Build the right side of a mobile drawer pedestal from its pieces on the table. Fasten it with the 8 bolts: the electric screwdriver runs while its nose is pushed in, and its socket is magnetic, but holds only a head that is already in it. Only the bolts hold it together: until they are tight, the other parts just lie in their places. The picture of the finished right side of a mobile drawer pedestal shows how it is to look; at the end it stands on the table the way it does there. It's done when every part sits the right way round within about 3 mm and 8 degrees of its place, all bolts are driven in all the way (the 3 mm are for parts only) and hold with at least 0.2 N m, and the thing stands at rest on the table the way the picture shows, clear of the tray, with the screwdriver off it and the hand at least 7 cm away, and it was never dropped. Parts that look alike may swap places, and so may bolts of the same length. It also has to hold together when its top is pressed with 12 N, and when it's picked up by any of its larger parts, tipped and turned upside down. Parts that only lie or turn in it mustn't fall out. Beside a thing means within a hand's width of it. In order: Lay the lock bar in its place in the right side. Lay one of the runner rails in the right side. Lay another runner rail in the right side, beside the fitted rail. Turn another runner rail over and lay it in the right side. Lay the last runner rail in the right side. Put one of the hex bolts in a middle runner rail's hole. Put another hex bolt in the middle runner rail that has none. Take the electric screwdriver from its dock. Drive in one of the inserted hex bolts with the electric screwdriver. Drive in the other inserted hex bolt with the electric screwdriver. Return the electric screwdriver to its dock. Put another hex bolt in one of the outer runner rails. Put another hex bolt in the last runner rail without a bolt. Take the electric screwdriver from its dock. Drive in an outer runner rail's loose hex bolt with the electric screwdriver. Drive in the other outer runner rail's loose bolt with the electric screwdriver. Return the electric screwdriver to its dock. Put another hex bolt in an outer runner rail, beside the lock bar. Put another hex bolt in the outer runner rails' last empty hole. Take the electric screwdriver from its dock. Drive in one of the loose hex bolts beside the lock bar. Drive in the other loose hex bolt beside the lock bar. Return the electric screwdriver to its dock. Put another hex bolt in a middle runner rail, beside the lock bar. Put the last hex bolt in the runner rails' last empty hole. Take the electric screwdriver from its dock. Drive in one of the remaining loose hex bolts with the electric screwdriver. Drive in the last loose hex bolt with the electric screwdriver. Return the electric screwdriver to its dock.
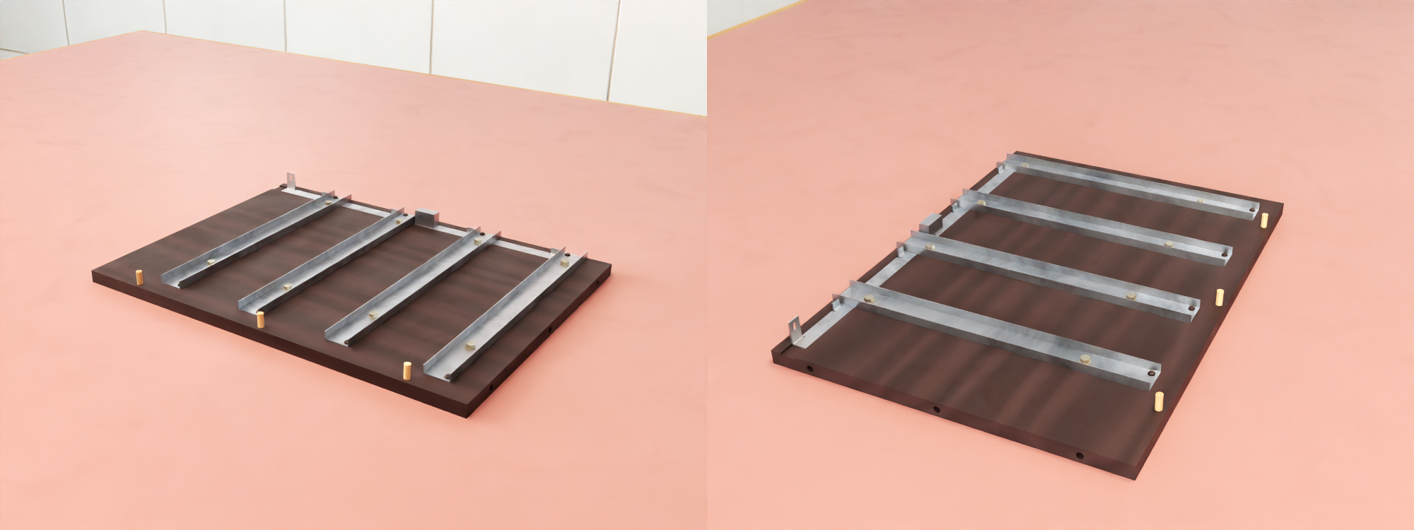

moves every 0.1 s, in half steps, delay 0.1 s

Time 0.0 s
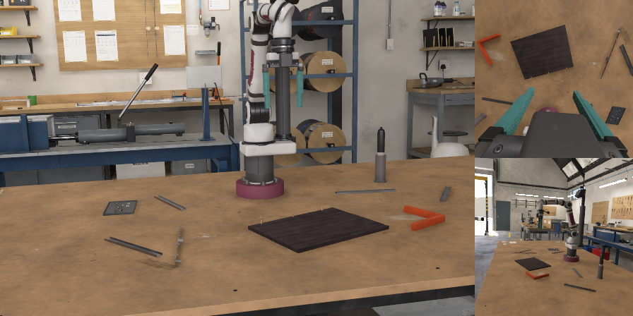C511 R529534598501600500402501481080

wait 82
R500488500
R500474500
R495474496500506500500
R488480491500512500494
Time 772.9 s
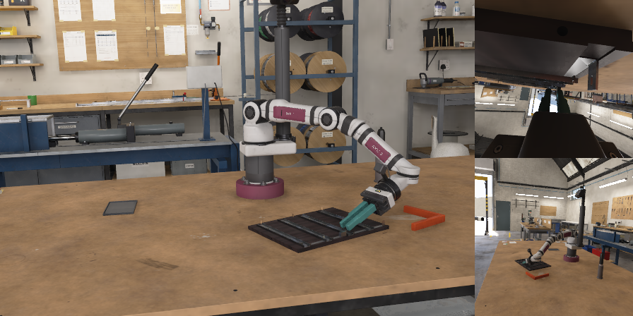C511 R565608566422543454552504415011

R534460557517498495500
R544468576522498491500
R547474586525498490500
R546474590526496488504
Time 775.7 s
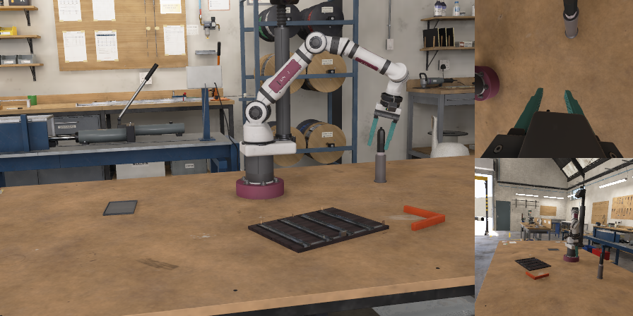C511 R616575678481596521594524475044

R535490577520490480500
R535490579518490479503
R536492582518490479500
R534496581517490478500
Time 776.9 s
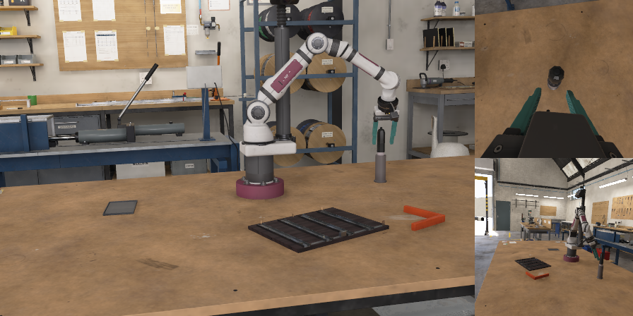C511 R629578713502591542600501492051

hold
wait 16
R500502504
R501508509
R500516517
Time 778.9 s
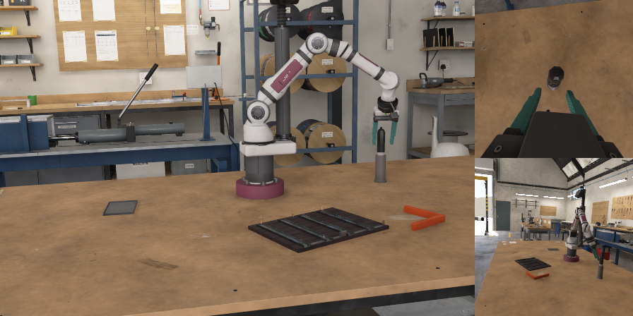C511 R629578713503591542600501492051

R502522524500498500500
R502526529
R502526529
R503526527
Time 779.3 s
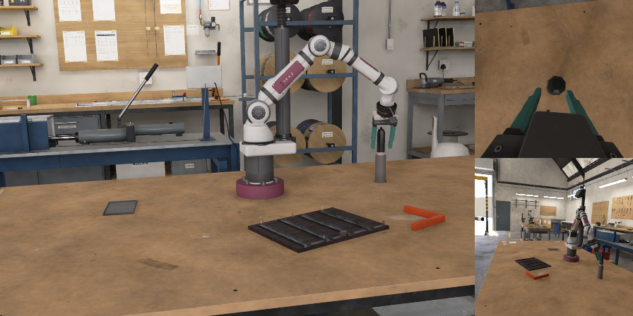C511 R630584719502591542600501493051

R501524526
R501516520
R502510511500500500460
R502506505500500500460
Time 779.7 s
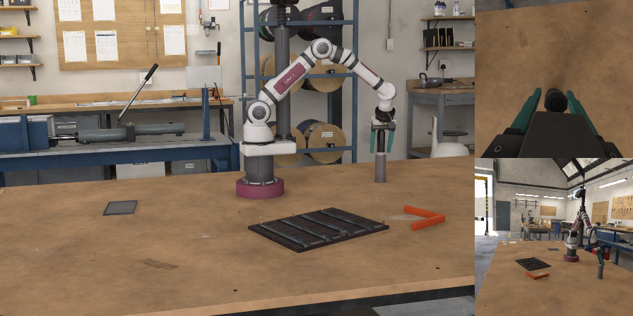C511 R630588724502591542600501493051

R499502502500500500460
R500500500501500498460
R500498500501500498472
R500500500500500500500
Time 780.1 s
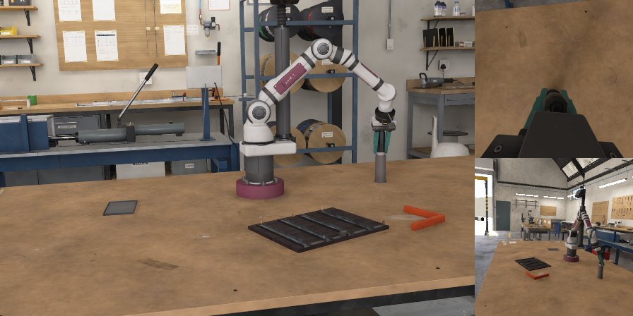C511 R630588724502590542600500493027

hold
hold
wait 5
R500494500
R500486500
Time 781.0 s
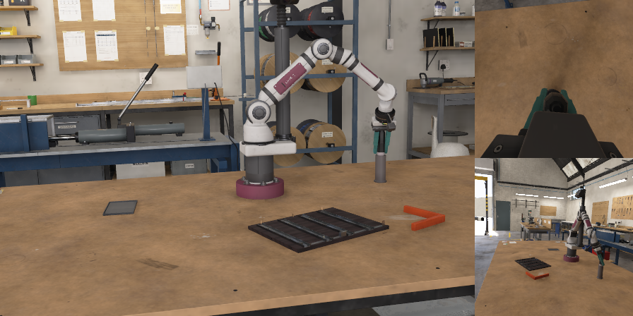C511 R630588724502591542600501493027

R500470500
R498450499
R500434500
R500426500
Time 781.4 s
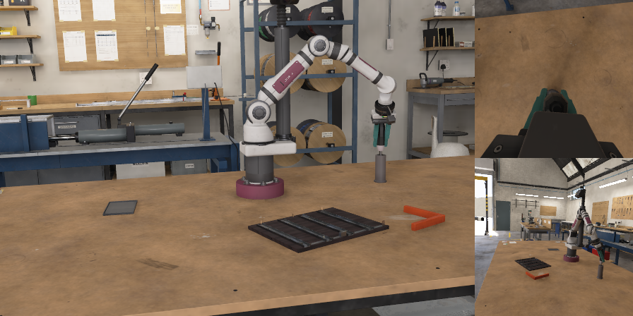C511 R630578724503591542600500493027

R500426500
R500430500
R500440500
R500458500
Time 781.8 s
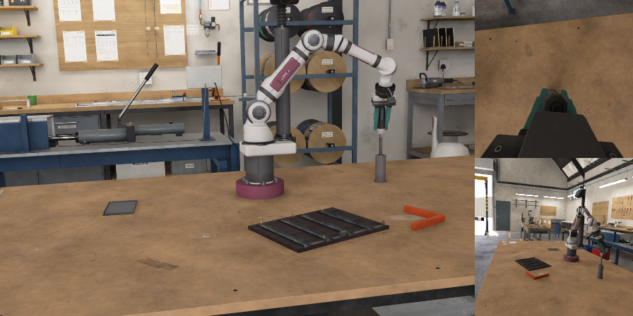C511 R630565724502591542600500493027

R502476501
hold
R500498500
hold
hold
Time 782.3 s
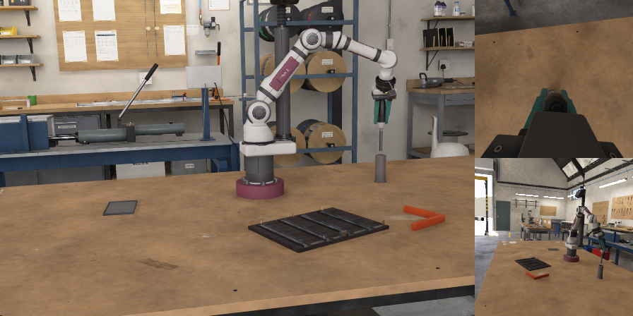C511 R630560724502590543600501493027

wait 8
R499498497
R497498486499502502500
R494498470497506501500
R490498447497512501500
R482496427495518502500
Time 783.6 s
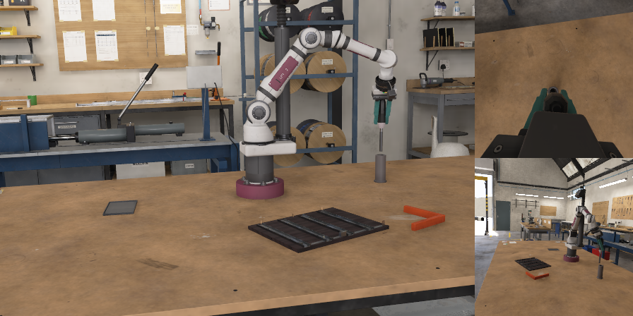C511 R629560717504591542599501488027

R479498420494520504500
R476498416494520504500
R476498416494520504500
R475500418494520504500
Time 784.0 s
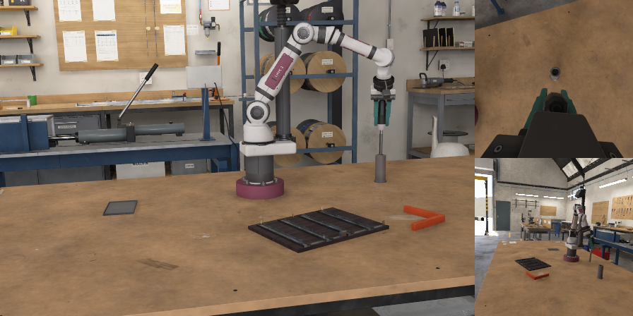C511 R624560699508592538596502473027

R474500420495522502500
R474500422495522502500
R475502424495520502500
R475502424495520502500
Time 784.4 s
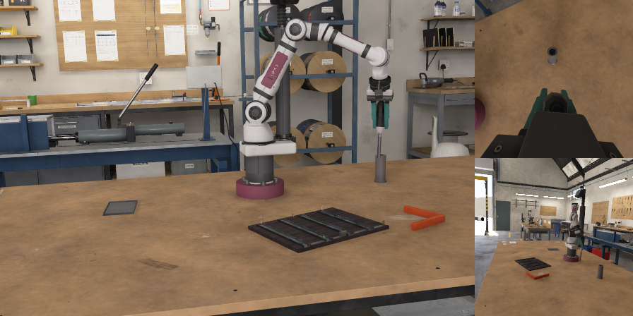C511 R620560684512593534591503460027

R474502426495522502500
R475502429495522502500
R474504431495522502500
R474504431496522500500
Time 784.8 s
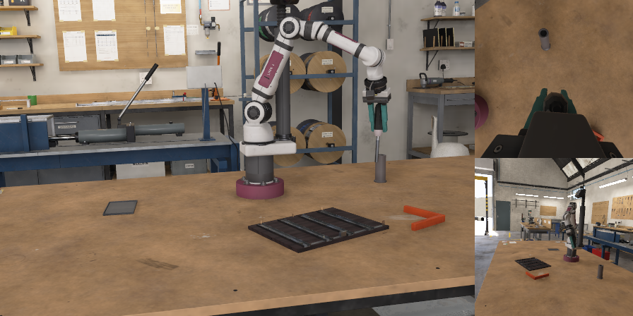C511 R614561666517594529583502444027

R474504431497522501500
R476506431497522501500
R476506431497522501500
R474506431496522499500
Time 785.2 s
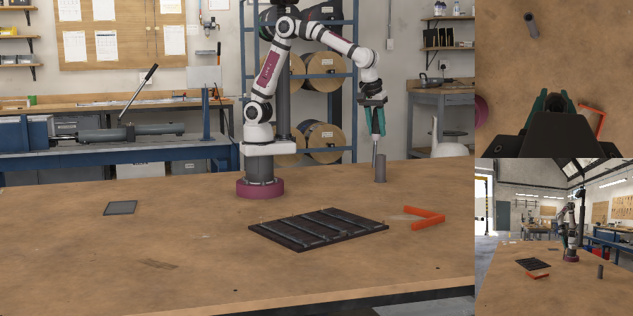C511 R609562652521595525573502432027

R474508431496522499500
R474508431498522499500
R474508431498522499500
R473510428498522499500
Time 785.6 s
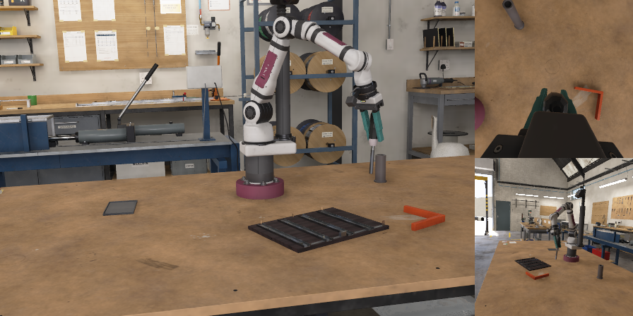C511 R604564637526594520561500421027

R471510428498522499500
R472510426498522499500
R472512426498522499500
R468512424499522497500
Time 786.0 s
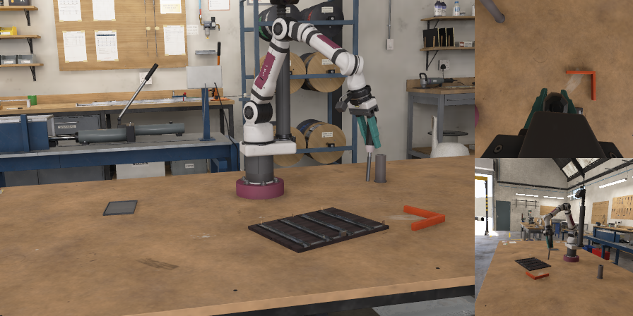C511 R598567621530594516548500412027

R467512424499522497500
R465514421499522497500
R464514418500522496500
R462514420500522496500
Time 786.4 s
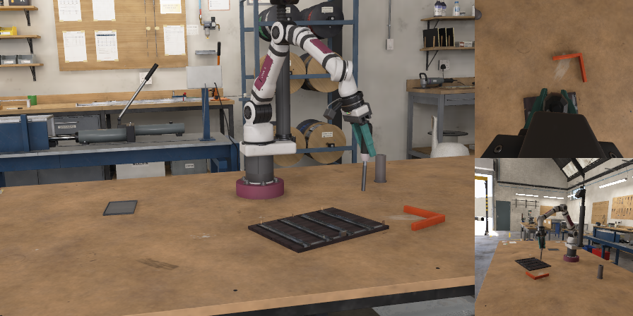C511 R590570601535593510531499405027

R458516418501522498500
R455516415501522496500
R452516412500522496500
R451518414500522496500
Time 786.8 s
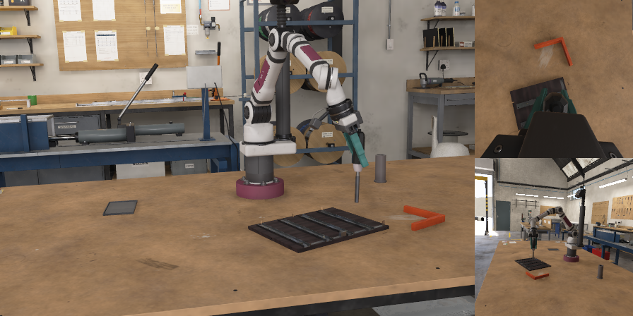C511 R582573585539592507517500401027

R448520417500520496500
R451520424500518496500
R467524451501512498500
R485524477500506500500
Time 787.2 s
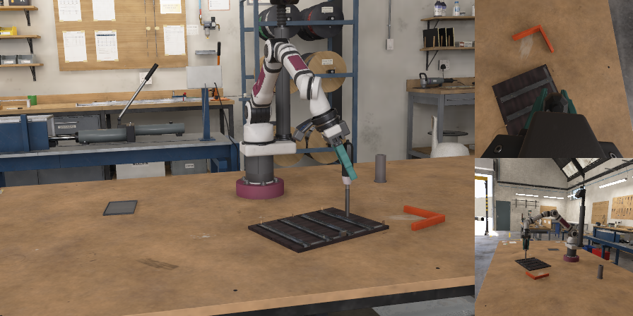C511 R571578567542591503503501400027

R496514492
hold
R500500500
hold
hold
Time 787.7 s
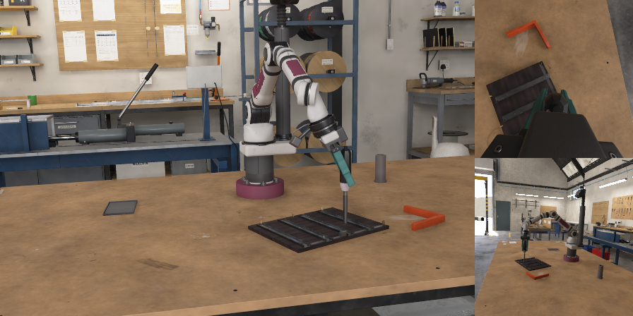C511 R570581566542591502502501400027

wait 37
R500502500
R500506500
R500512500
R500514500
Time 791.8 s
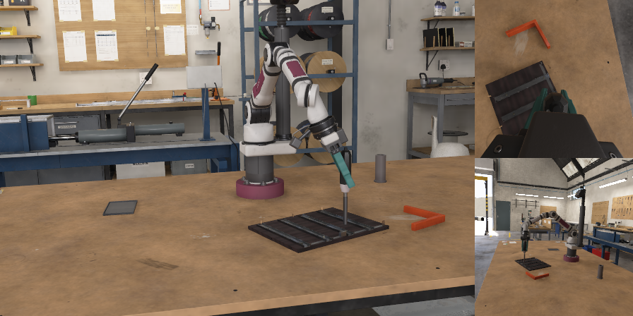C511 R571582566542591502502501400027

R500512500
R498510499
R500508500
R500504500
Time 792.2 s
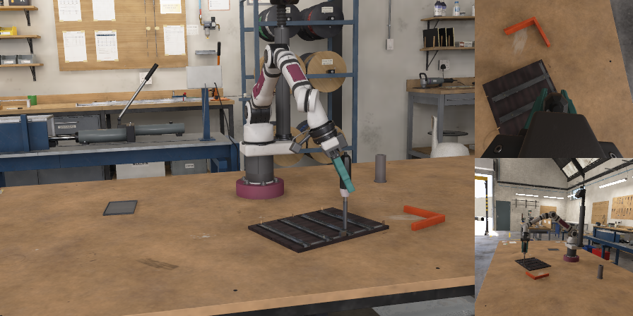C511 R570585566542591502502501400027

hold
R500500500
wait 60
R500500500
R500502500
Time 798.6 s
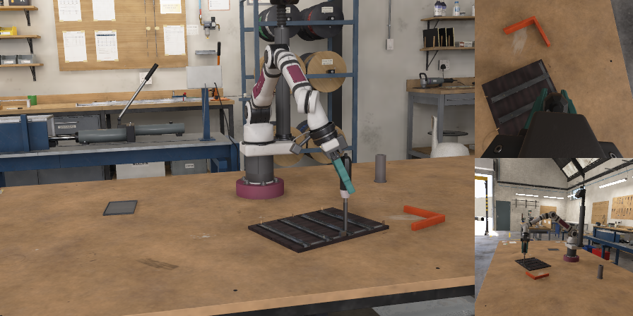C511 R571585566542591502502501400027

R500504500
R500504500
R500504500
hold
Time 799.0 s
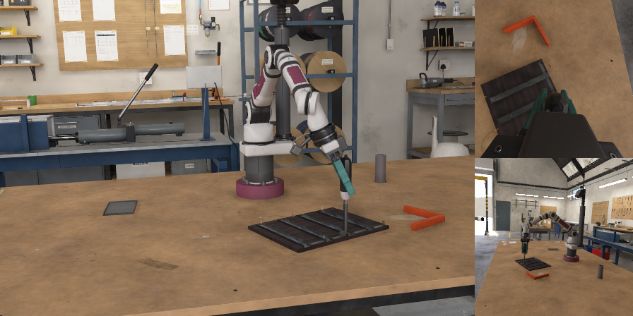C511 R571586566542591502502501400027

R500502500
R498502499
R498502499
R500504500
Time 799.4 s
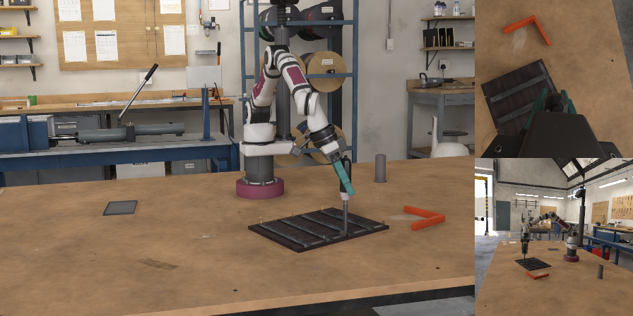C511 R571587566543590502502501400027

hold
hold
hold
hold
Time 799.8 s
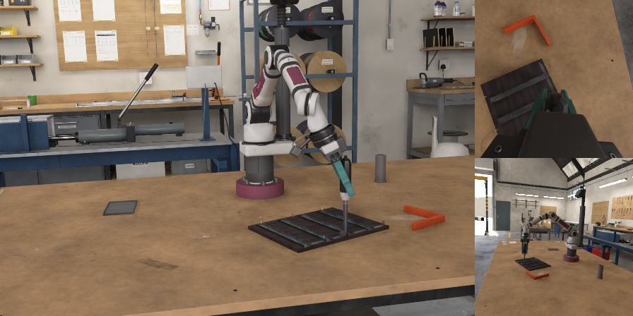C511 R571587566542591502502501400027

R500504500
R500506500
hold
R500506500
R500508500
